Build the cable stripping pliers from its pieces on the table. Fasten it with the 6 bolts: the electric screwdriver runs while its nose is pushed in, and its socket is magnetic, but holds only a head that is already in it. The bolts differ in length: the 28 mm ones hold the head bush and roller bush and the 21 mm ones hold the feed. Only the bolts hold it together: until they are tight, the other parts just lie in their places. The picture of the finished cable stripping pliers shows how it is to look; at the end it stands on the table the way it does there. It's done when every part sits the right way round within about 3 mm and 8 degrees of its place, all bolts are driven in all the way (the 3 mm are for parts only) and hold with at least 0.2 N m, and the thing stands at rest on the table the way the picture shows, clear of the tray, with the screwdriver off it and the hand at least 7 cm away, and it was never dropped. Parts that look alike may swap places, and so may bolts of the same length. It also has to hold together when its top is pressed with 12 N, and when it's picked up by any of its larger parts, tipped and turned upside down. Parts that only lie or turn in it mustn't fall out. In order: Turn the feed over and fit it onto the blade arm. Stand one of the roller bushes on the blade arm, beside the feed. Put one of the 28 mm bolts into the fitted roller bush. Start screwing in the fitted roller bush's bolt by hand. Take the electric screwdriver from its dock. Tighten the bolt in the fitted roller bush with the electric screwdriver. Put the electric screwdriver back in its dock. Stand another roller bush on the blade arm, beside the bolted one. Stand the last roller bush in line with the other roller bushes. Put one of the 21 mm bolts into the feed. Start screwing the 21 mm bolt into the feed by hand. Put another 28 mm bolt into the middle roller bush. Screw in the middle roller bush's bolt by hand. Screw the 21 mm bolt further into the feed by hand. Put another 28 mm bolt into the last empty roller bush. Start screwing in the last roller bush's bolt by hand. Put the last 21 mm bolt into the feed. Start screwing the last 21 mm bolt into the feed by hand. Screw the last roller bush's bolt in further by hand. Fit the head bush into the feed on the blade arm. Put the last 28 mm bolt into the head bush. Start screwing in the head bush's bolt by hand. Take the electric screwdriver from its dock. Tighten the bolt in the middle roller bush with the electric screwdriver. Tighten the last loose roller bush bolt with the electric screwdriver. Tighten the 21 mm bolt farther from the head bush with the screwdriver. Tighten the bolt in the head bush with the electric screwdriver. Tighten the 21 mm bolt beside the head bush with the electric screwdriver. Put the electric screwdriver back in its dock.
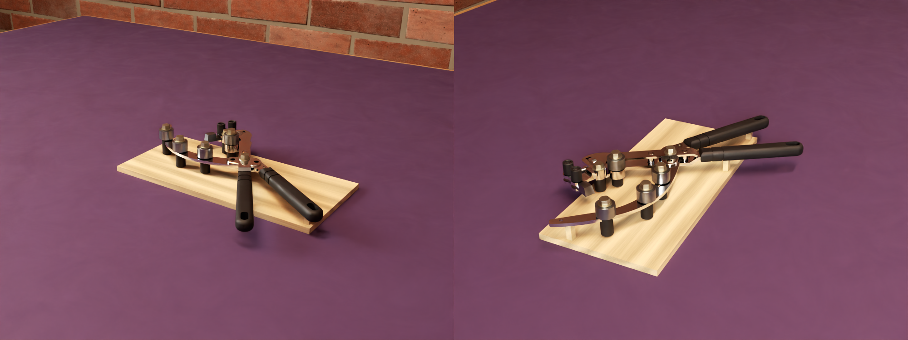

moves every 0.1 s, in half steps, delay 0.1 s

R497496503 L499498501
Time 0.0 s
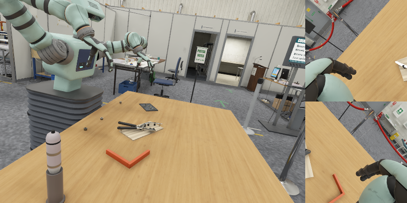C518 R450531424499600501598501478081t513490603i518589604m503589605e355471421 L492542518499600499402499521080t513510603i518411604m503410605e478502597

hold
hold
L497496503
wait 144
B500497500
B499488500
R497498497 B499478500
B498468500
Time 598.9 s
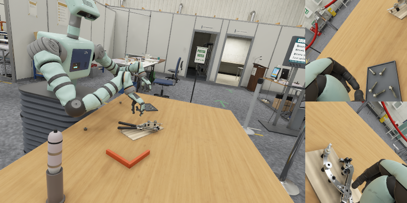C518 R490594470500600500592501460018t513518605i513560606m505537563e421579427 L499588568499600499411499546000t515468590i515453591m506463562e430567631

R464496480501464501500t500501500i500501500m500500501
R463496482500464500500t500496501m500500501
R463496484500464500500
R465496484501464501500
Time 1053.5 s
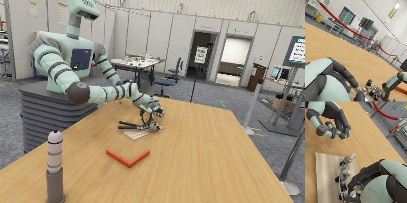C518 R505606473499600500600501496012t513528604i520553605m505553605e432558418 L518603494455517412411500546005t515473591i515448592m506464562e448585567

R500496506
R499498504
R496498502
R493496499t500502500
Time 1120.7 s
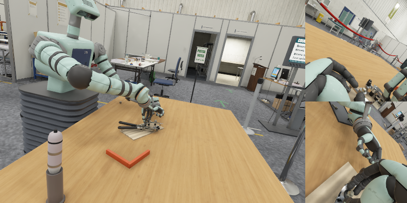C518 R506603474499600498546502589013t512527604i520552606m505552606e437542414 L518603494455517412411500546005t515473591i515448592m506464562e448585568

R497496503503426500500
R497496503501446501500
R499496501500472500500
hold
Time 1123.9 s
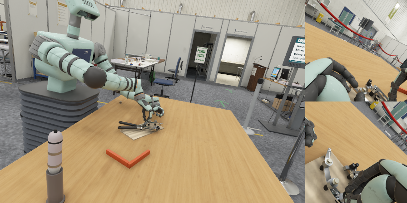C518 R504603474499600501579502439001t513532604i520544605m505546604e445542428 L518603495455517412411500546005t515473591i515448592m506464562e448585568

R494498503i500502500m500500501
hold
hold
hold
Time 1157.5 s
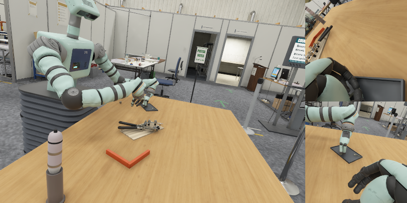C518 R486589490461585535568501574020t513523604i520556605m505556605e428564417 L501616560499600501528500596000t515467589i516455590m506464560e442582604

Lt500496499i500504499m500500498
Lt501495498
Li501505498m500500498
L499500501t501494497
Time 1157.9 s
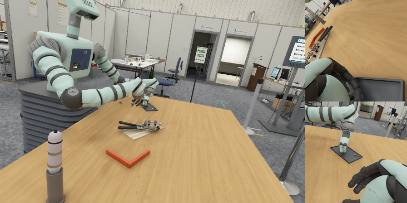C518 R486589490461585535568501574020t513523604i520556605m505556605e428564417 L501616561499600501528500596000t515467590i516455591m506464558e442582604

Li501506497m500499498
Lt501493497i501507497
Lt501493496i501507496m500500498
Lt501492496i501508496
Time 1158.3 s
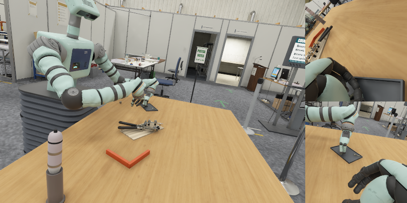C518 R486589490461585535568501574020t513523604i520556605m505556605e428564417 L501616561499600501528500596000t515467590i516455591m506463556e442582604

Lt501491495i501509495m500500499
Li502509495m500499499
Lt501490495m500499499
Lt502489494i500509494m500500499
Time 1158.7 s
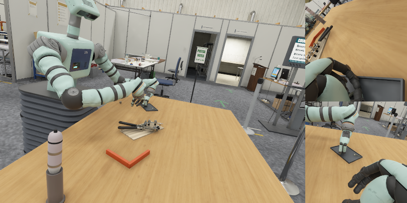C518 R487589490461585535568501574020t513523604i520556605m505556605e428564417 L501616561499600501528500596000t514467590i516456590m506462554e442582604

Lm500500499
Lm500500499
hold
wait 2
Lm500500499
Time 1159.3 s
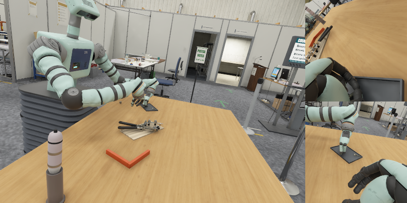C518 R486589490461585535568501574020t513523604i520556605m505556605e428564417 L501616561499600501528500596000t514467590i516455591m506462553e442582604

L497498500
L497492500
L496484499i502510494
L494474492498502496500
L492468485498504493500e501500496
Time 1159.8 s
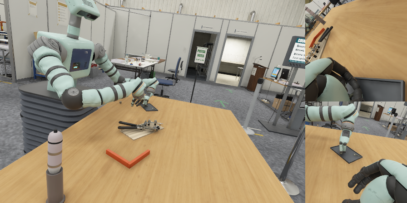C518 R487589490461585535568501574020t513523604i520556605m505556605e428564417 L501615561499600501528500596000t514466590i516455591m506462552e442582605

L486472468497506489500
L480482451494506483500
L475488441492508479500
L475490439491510478500e476532464
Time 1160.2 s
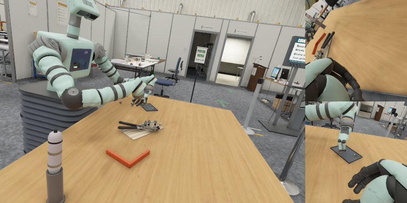C518 R486589490461585535568501574020t513523604i520556605m505556605e428564417 L498610554508600498532499595000t514466590i516455591m506462552e440584603

L474492437489510476500
L474492434489510476500
L474492434489510476500
L475492439489510476500e471528452
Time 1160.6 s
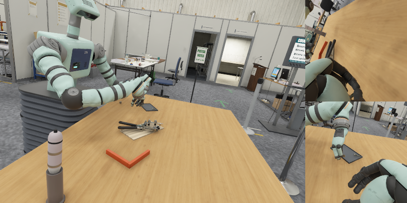C518 R486589490461585535568501574020t513523604i520556605m505556605e428564417 L493608537528595488540500592000t515466590i516455591m506462552e432592593

L475492439488512478500
L476492437488510478500
L476492437488510478500
L474492437488510478500e475512474
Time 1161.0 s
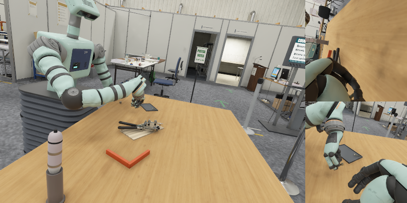C518 R486589490461585535568501574020t513523604i520556605m505556605e428564417 L489607523543588477547500588000t515466590i516455591m506462552e425598584

R497498500 L474492437488510478500e484506494
R496500502499500501500 L476492437488510478500e488504495
R495506506496498504500 L477492440485510478500e488504495
R493512510493496505500 L475490441484510479500e493502502
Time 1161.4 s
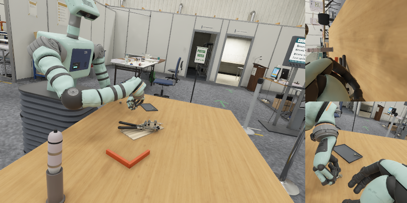C518 R486589490460585535568502574020t513523604i520556605m505556605e428564417 L484606510553578468553499585000t515466590i516455591m506462552e422599582

R491516513494498503500 L478492447487510482500e500498506
R488520513497500503500 L481494455490508485500
R488520510 L488496472493506490500
R490516505 L494498489
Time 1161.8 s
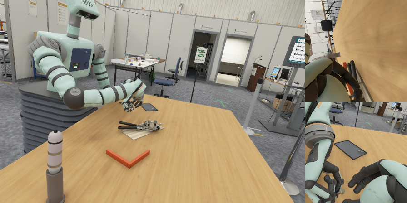C518 R484593493457585531566506575020t513523604i520556605m505556605e429565419 L480604498561567457558499581000t515466590i516455591m506462552e420599582

R494508503 L497498497499500499500
R497504503
R497500503
Li502510493
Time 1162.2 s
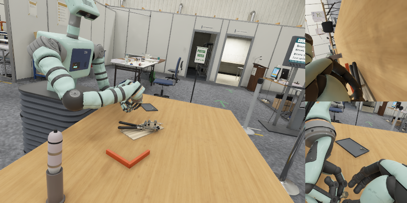C518 R483596493457585531566507575020t513523604i520556605m505556605e428567420 L480604496562565455559499581000t515466590i516455591m506462552e419599581

R497498500
hold
hold
hold
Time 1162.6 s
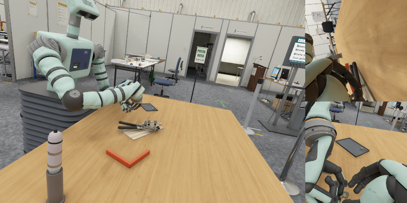C518 R483596493457585531566506575020t513523604i520556605m505556605e428567419 L480604496562565455559499581000t515466590i516455591m506462552e419599581

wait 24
Lt502490495
hold
hold
Li502511492
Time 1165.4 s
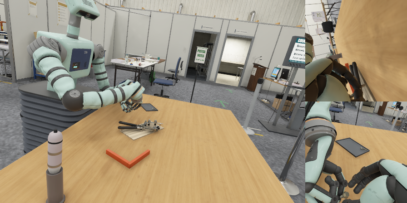C518 R483596493457585531566507575020t513523604i520556605m505556605e428567419 L480604496562565455559499581000t515466590i517455591m506462552e419599581

hold
hold
Lt502490494
hold
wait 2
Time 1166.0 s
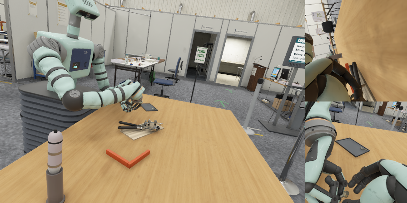C518 R483596493457585531566507575020t513523604i520556605m505556605e428567419 L480604496562565455559499581000t515466590i516455591m506462552e419599581

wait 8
R496498502500500497500
R494502503501502496500
R493506505503504494500
R490508505504504493500
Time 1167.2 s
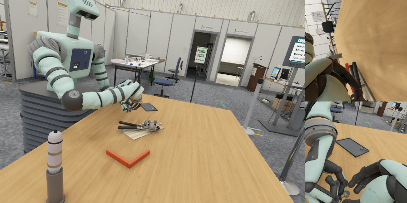C518 R483597494459585532567505574020t513523604i520556605m505556605e426568419 L480604496562565455559500581000t515466590i516455591m506462552e419599581

R489508506
R492506506
R496506504
R497502503
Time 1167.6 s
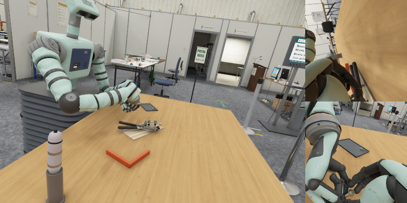C518 R481599495462586534568502573020t513523604i520556605m505556605e424570419 L480604496562565455559499581000t515466590i516455591m506462552e419599581

R496500502
Rt500504500i500496500m500496500
Rt500505500i500495500m500495500
Ri500495500
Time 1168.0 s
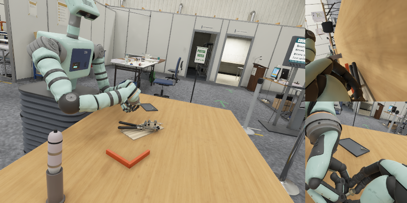C518 R481600495462586534568502573016t512524604i520553605m505553605e424570419 L480604496562565455559499581000t515466590i516456591m506462552e419599581

Rt501505500i500495500m500495500 Lt501490495
Rt501506500i499500500m500495500
hold
Rt502502499i499497499m500500499
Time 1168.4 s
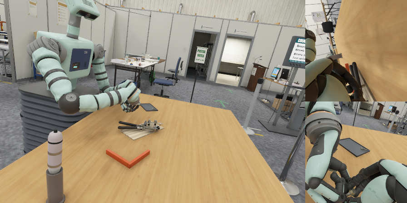C518 R481600495462586534568502573008t511529605i520551605m505548605e424571419 L480604496562565455559499581000t515466590i516455591m506462552e419599581

Rt502502499i500496499m500500499
Rt502503499i500495499m500499499
hold
Rm500498500
hold
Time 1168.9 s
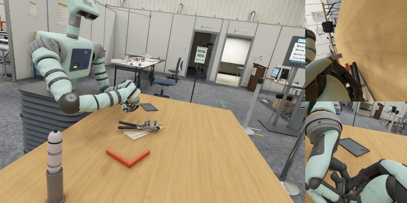C518 R481600495462586534568502573004t513532604i520549605m505547605e424571419 L480604496562565455559499581000t515466590i516455591m506462552e419599581

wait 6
Lt500495497i501506496
Lt501500500i500501500
Lt500501500i500499500
Lt500502500i500498500
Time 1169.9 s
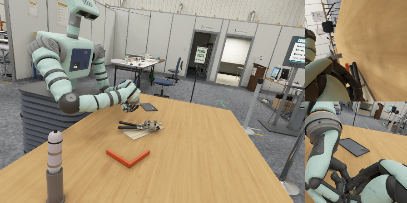C518 R481600495462586534568502573004t513532604i520549605m505547605e424571419 L480604496562565455559499581000t515467590i516455591m506462552e419599581

Lt500502500
hold
Li500499500
Li500499500
